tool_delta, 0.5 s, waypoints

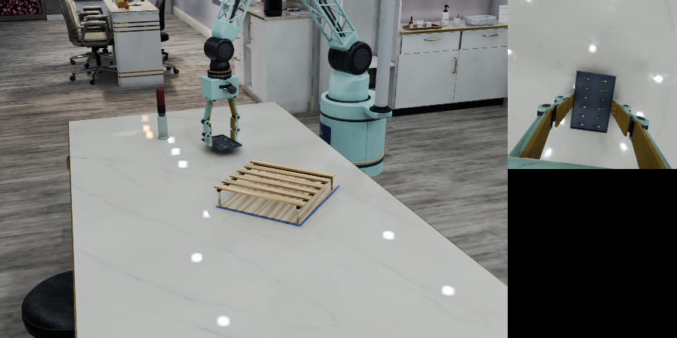R -134 741 2148, -1 100 -1, -84 -1 -54, 95. Base. Camera 786, 0 38 93, 100 1 0

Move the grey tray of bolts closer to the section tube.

R586458480500500536493
